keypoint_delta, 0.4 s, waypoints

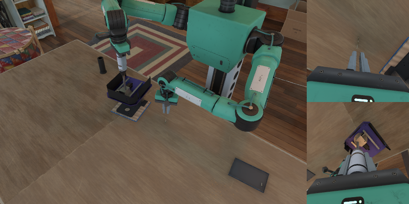R -151 564 814, 0 100 0, -48 0 88, 36. L 53 832 772, 0 100 0, -97 0 24, 10. Base. Camera 883, -1 70 71, 100 2 0

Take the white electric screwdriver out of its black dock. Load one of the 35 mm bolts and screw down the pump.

R501505500494500509503500491 L500500500496500502504501500 B500500500
